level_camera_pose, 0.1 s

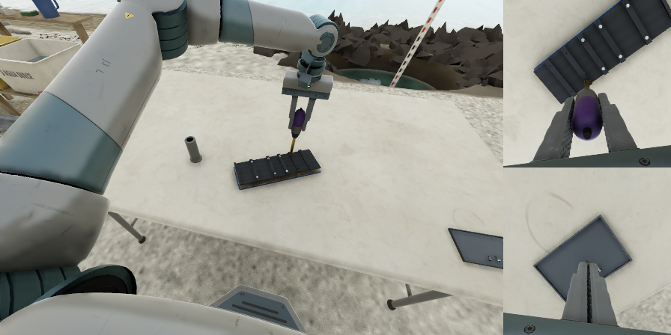R 674 510 170, -4 100 1, 55 3 -83, 2. L 152 405 523, 0 100 3, -97 -1 23, 33. Base. Head 14 50. Camera 1336, 0 77 64, 100 0 0
R669627292496600501555503417002 L538601381500600503403499523033 B500500500 E500500

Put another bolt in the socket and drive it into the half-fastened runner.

R657625302487599503573512432000 L538603381500600502403499523000 E499500
